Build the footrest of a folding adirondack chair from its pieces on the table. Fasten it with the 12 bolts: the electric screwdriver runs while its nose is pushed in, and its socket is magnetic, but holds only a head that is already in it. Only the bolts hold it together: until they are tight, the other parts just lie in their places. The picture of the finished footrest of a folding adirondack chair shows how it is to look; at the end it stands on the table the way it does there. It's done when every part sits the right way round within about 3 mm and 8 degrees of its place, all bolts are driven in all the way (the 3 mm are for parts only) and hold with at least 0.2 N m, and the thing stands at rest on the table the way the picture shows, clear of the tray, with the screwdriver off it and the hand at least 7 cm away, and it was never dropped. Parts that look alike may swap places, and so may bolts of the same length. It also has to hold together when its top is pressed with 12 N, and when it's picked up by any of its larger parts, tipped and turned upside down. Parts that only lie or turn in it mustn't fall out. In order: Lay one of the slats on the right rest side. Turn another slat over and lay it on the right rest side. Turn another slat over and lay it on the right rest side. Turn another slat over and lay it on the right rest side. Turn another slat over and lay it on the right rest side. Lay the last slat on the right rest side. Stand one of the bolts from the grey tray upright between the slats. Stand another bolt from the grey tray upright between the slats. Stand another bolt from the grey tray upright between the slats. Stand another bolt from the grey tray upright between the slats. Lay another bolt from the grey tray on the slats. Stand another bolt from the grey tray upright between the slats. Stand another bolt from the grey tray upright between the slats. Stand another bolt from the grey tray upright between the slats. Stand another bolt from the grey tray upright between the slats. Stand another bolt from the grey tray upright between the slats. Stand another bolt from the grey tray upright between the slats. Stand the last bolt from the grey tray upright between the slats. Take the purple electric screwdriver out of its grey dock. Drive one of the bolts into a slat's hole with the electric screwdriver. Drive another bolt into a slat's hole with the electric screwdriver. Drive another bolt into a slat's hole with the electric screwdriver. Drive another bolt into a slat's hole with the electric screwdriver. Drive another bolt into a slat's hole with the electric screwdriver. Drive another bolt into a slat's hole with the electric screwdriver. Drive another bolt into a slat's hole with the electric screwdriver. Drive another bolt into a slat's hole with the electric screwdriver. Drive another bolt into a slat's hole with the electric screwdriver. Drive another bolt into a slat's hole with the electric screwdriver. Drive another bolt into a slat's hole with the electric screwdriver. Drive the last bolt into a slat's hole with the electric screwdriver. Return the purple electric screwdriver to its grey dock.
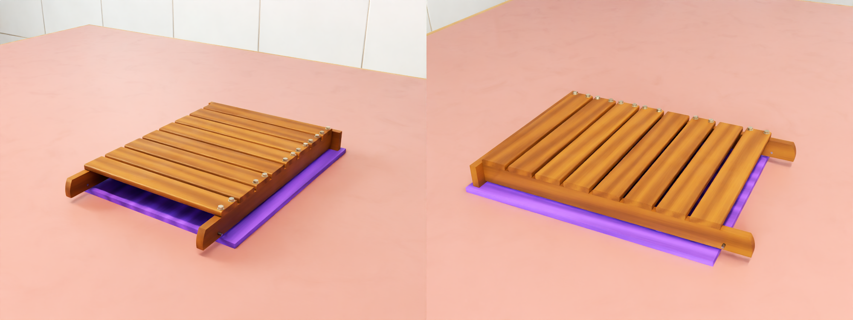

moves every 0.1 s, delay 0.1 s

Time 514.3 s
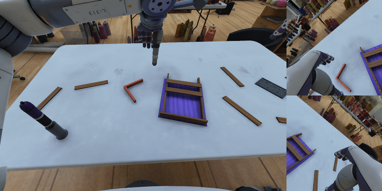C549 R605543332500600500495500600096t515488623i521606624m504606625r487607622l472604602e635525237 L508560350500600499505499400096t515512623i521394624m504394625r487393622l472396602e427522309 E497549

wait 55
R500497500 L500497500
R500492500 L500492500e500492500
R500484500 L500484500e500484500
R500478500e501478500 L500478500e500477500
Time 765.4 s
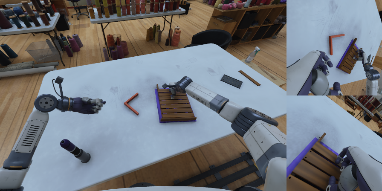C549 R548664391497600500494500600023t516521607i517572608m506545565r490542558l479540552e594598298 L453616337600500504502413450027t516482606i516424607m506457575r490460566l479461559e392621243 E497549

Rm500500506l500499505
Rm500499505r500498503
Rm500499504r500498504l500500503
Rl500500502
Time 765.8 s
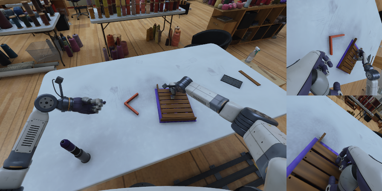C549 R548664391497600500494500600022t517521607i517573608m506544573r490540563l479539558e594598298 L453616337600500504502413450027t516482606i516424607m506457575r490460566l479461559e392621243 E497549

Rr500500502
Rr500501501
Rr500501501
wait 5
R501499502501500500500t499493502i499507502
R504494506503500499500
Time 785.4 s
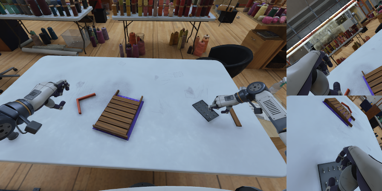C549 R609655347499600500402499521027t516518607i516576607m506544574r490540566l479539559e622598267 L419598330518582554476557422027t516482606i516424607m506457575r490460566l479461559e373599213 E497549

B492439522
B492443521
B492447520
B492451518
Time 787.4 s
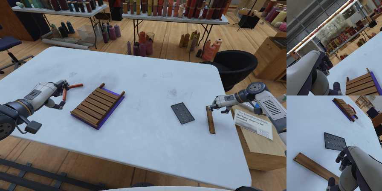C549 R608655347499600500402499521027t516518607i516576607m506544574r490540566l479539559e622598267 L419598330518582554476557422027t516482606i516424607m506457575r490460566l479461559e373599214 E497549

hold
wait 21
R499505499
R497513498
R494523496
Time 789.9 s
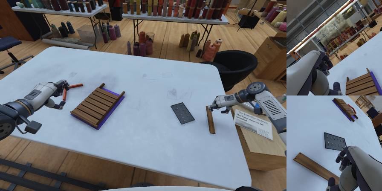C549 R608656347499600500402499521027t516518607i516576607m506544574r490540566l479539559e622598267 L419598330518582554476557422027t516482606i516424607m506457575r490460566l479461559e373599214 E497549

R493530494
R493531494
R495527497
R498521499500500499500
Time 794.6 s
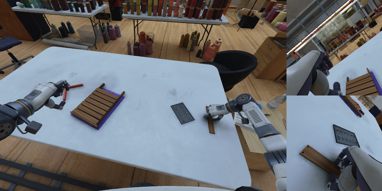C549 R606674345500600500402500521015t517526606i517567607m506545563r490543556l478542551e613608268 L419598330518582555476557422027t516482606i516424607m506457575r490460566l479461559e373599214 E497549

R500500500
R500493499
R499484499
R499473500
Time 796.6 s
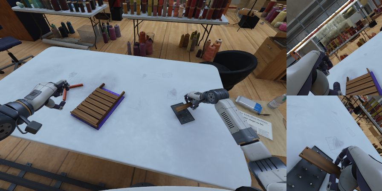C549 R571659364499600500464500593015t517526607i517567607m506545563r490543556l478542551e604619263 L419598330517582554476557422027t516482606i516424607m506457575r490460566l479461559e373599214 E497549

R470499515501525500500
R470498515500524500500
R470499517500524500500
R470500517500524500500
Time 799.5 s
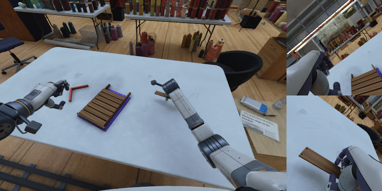C549 R542659380499600501546500589015t517526607i517567607m506545563r490543556l478542551e568624284 L419598330517582554475557422027t516482606i516424607m506457575r490460566l479461559e372599214 E497549

B515559500
B516564500
B518567501
B518568501
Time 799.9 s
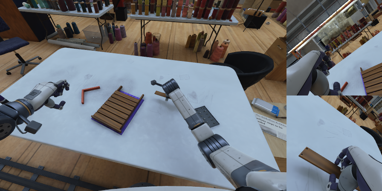C549 R541659380499600501546500589015t517526607i517567607m506545563r490543556l478542551e564624285 L419598330517582555475557422027t516482606i516424607m506457575r490460566l479461559e369599215 E497549

B518568501
B518567500
B518565500
B517562500
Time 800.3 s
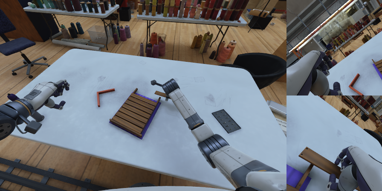C549 R542659380499600501546500589015t517526607i517567607m506545563r490543556l478542551e565624285 L419598330518582554476557422027t516482606i516424607m506457575r490460566l479461559e369599214 E497549

B515558501
B513552501
B512544500
B511538500
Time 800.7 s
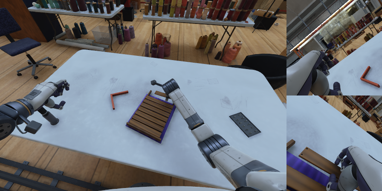C549 R542659380500600501546500589015t517526607i517567607m506545563r490543556l478542551e566624284 L420598330518582554476557422027t516482606i516424607m506457575r490460566l479461559e371599214 E497549

B508530500
B505521500
B503511500
hold
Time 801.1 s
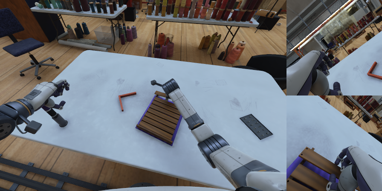C550 R542659380500600500546500589015t517526607i517567607m506545563r490543556l478542551e568624284 L420598330518582554476557422027t516482606i516424607m506457575r490460566l479461559e373599214 E497549

hold
hold
hold
hold
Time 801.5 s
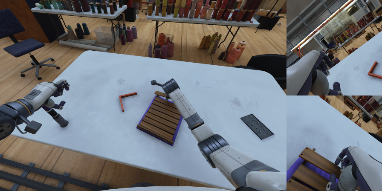C549 R541659380499600501546500589015t517526607i517567607m506545563r490543556l478542551e567624284 L419598330517582554475557422027t516482606i516424607m506457575r490460566l479461559e372599214 E497549

hold
hold
hold
hold
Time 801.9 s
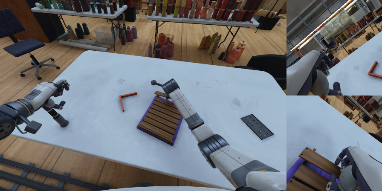C549 R542659380499600501546500589015t517526607i517567607m506545563r490543556l478542551e568624284 L419598330518582554476557422027t516482606i516424607m506457575r490460566l479461559e373599214 E497549

hold
Rt500509496
hold
hold
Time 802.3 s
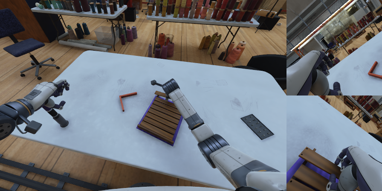C549 R542659380499600501546500589015t517526607i517567607m506545563r490543556l478542551e568624284 L419598330518582554476557422027t516482606i516424607m506457575r490460566l479461559e373599214 E497549

hold
hold
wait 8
R501501499500500501500
R506503496502500503500
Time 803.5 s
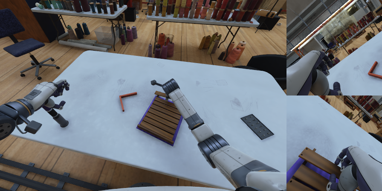C549 R542659380499600501546500589015t517526606i517567608m506545563r490543556l478542551e568624284 L419598330518582554476557422027t516482606i516424607m506457575r490460566l479461559e373599214 E497549

R511505492503500505500
R511507493503500505500
R507508495501500504500
R503509498
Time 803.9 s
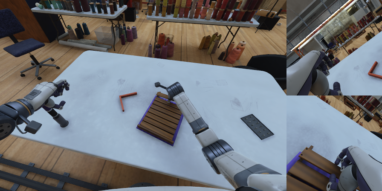C549 R545661378493600504546500589015t517526606i517567608m506545563r490543556l478542551e571626280 L419598330518582555475557422027t516482606i516424607m506457575r490460566l479461559e373599214 E497549

R500509500500500501500
R499507501
R499504500
hold
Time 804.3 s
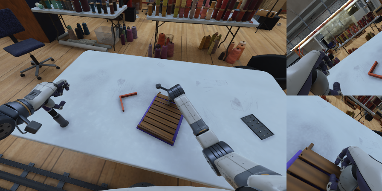C549 R545664378492600504546500589015t517526606i517567608m506545563r490543556l478542551e572627278 L419598330518582554476557422027t516482606i516424607m506457575r490460566l479461559e373599214 E497549

hold
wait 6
Rt500507497i501494498
R501500500t500505497i501496498
Rt500504498
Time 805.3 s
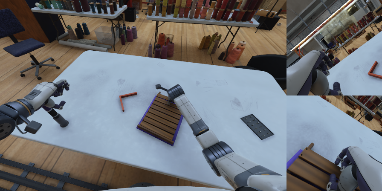C549 R545665378492600504546500589015t516526606i517568608m506545563r490543556l478542551e572627278 L419598330518582554476557422027t516482606i516424607m506457575r490460566l479461559e373599214 E497549

Rt500502499i501497499m500500501r500499501l500499501
Ri500498500
Rt500500501i500499500m500500499r500500499l500501500
Rt500498500i500502500m500500499r500501499l500501499
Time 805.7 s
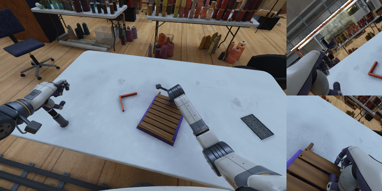C549 R545665378492600504546500589015t516527606i517568608m506545563r490543556l478542551e572627278 L419598330518582554476557422027t516482606i516424607m506457575r490460566l479461559e373599214 E497549

Rt500495501i500504500
Rt499495500i499505500m500500501r500500501l500499501
Rt500497500i499503500m500499506r500500503l500499502
Rr500499503l501498505
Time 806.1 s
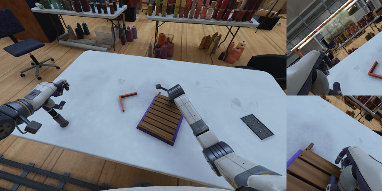C549 R545665378492600504546500589022t516522607i517573608m506544564r490543557l478542552e572627278 L419598330518582554476557422027t516482606i516424607m506457575r490460566l479461559e373599214 E497549

Rm500500506r500498506l501498506
Rm500500506r500499504
Rl500500502
Rm500500503r500500502l500500502
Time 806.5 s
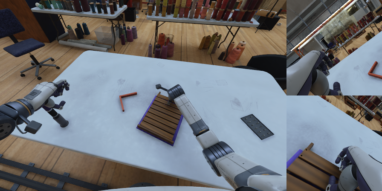C549 R545665378492600504546500589022t516522606i517573608m506544572r490541562l478540557e572627278 L419598330518582554476557422027t516482606i516424607m506457575r490460566l479461559e373599214 E497549

hold
Rm500500501r500500502
Rr500500502
Rl501499501
Rr500499502
Rr500499501
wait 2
Rt500497500i500503500
R502495503501500497500t499492503i499507502
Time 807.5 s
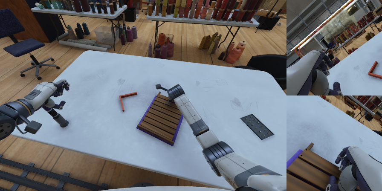C549 R545665378492600504546500589022t516522606i517573608m506544574r490540566l479539560e572627278 L419598330518582554476557422027t516482606i516424607m506457575r490460566l479461559e373599214 E497549

R504490507502500493500t500496501i500503500
R505489509502500492500t499492507i499508507
R504493507501500493500i499507507
R503499505
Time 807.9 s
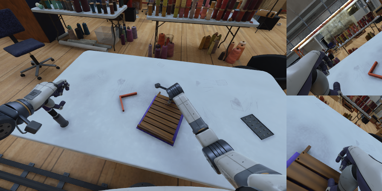C549 R547661380500600506546495589034t516513611i516581613m506544574r490540566l479539560e571625281 L419598330518582554476557422027t516482606i516424607m506457575r490460566l479461559e373599214 E497549

R502502503500500498500t500497503
R501503502
R501503502t500499501
R501502502t499500500
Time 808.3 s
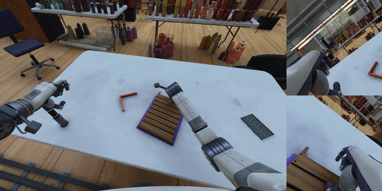C549 R548662381503600506545493589040t515510616i515585616m506544574r490540566l479539560e571625281 L419598330518582554476557422027t516482606i516424607m506457575r490460566l479461559e373599214 E497549

R501502502
R501501503
R502501503t500499500
R502500503
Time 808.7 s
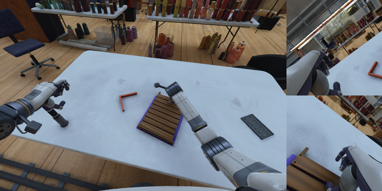C549 R548662382503600506545494589040t515510615i515585616m506544574r490540566l479539560e571625282 L419598330518582554476557422027t516482606i516424607m506457575r490460566l479461559e373599214 E497549

hold
R501500501
hold
hold
R500499499
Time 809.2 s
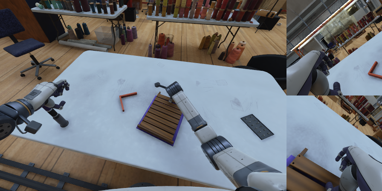C549 R549662383503600506546494589041t515509615i515585616m506544574r490540566l479539560e571624282 L419598330518582554476557422027t516482606i516424607m506457575r490460566l479461559e373599214 E497549

R500497498t500501500
R500495498t500502498i500497496
R505491497t500503499i500498500
R513486496499500500500t501506500i501494500m500500499r500500498l500501498
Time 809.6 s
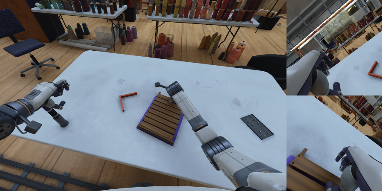C549 R549661382503600506545494589038t515510614i515583614m506544574r490540566l479539560e571624282 L419598330518582554476557422027t516482606i516424607m506457575r490460566l479461559e373599214 E497549

R524483493498500501500t501509498i501491499m500500497r500500497l500500497
R533481491497500502500t501512498i501488497r500500497l501500497
R534483491497500502500m500500497r500500497l501500497
R527487493497500502500t500505498m500500497r500500497
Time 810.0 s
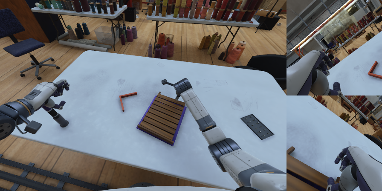C549 R559654379501600503546496589022t516521613i516572613m506544571r490540563l479539557e577624280 L419598330518582554476557422027t516482606i516424607m506457575r490460566l479461559e373599214 E497549

R518492495497500501500i500499499m500500497r500500497l500500498e515495498
R513495497t500494494i500506495m500500504r500500502l500500504
R509496498499500500500l499501504
R505498499l499500503
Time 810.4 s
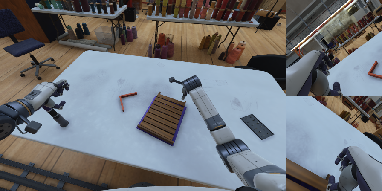C549 R566651377500600500546500589024t516520607i516574608m506544573r490540563l479539558e584622279 L419598330518582554476557422027t516482606i516424607m506457575r490460566l479461559e373599214 E497549

Rt500498499r500500502l500500502
R501499500r500500502
Rr500500502
hold
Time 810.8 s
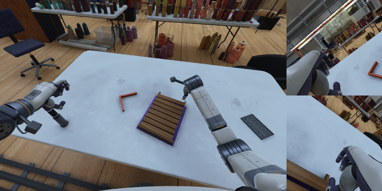C549 R567651377500600500546500589027t516518606i516576607m506544574r490540565l479539560e584622279 L419598330518582554476557422027t516482606i516424607m506457575r490460566l479461559e373599214 E497549

hold
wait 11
R498504499t500497502i500503501
R494510497502500499500
R489517494503500498500t499493507i499506507
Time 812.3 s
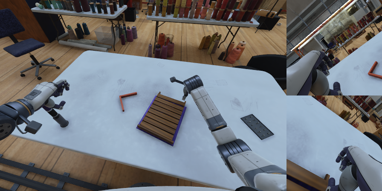C549 R566652377500600501546499589030t516516608i516578608m506544574r490540566l479539560e584623278 L419598330518582554476557422027t516482606i516424607m506457575r490460566l479461559e373599214 E497549

R486521492504500498500
R487520492504500498500t499495505i499504506
R490518494t500498503
R495513497502500499500
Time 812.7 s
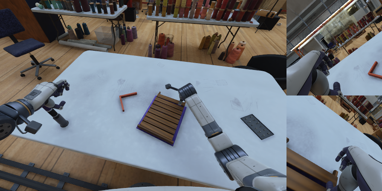C549 R562659374503600505546494589039t515510614i515584615m506544574r490540566l479539560e582625274 L419598330518582554476557422027t516482606i516424607m506457575r490460566l479461559e373599214 E497549

R499508500
R501505501
R501503502
R502502502
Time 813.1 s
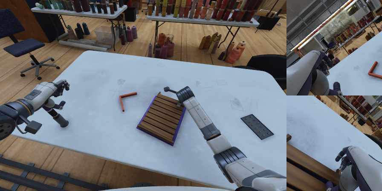C549 R561662375503600506546493589039t515510615i515584616m506544574r490540566l479539560e581627273 L419598330518582555476557422027t516482606i516424607m506457575r490460566l479461559e373599214 E497549

R502501502
R503501503t500498500
R502501503
R502500504
